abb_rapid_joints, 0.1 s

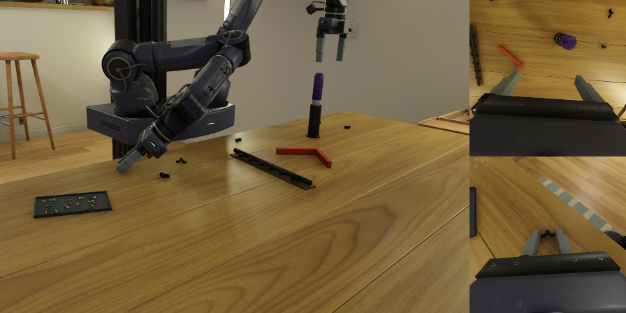R joints -43 94 -81 113 36 52 -89, 308 -369 15, -46 -57 -67, -78 63 0, 33. L joints -2 18 -2 81 -20 82 3, 474 292 280, -1 -1 -100, 0 100 -1, 110. Torso joints 454. Base. Camera 1264 -976 397, -65 70 -30, 72 69 5
T_ROB_R: MoveAbsJ [-42.7,94.3,-81.5,112.8,35.6,51.7,-89.4], vmax, fine, tool0;
T_ROB_R: g_MoveTo 32.6;
T_ROB_L: MoveAbsJ [-2.0,17.8,-2.0,80.7,-19.6,82.0,2.9], vmax, fine, tool0;
T_ROB_L: g_MoveTo 110.0;
Set_torso [453.6];
Set_base [0.0,0.0,0.0];

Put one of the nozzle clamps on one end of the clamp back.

T_ROB_R: MoveAbsJ [-42.6,94.3,-81.5,112.8,35.6,51.6,-89.5], vmax, fine, tool0;
T_ROB_R: g_MoveTo 44.1;
Set_base [0.0,-0.1,0.0];
